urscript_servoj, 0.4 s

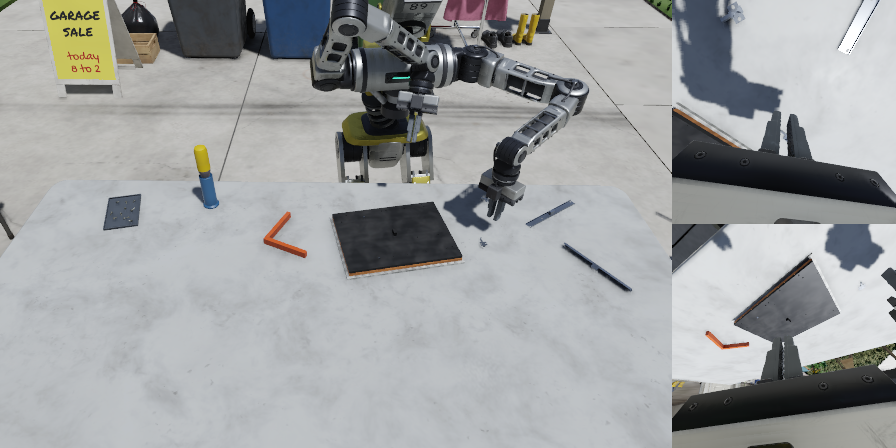R joints 141 -3 -100 129 -72 79 -34, 265 -8 222, 50 -22 -84, 41 91 0, 4. L joints 87 48 -98 104 -95 81 1, 436 202 61, 0 0 -100, 83 55 0, 11. Torso joints 337. Base. Camera 1444 -389 978, -74 11 -66, 14 99 0
servoj([2.4660, -0.0499, -1.7484, 2.2441, -1.2601, 1.3779, -0.5979]) # right
rq_move(247) # right
servoj([1.5169, 0.8360, -1.7021, 1.8222, -1.6500, 1.4146, 0.0099]) # left
rq_move(231) # left
set_torso([0.337])
set_base([0.000, 0.000, 0.0000])

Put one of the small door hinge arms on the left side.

servoj([2.4656, -0.0499, -1.7484, 2.2433, -1.2593, 1.3783, -0.5991]) # right
rq_move(239) # right
servoj([1.5006, 0.7013, -1.6937, 1.6552, -1.6388, 1.4096, -0.5196]) # left
set_base([0.000, 0.000, -0.0001])
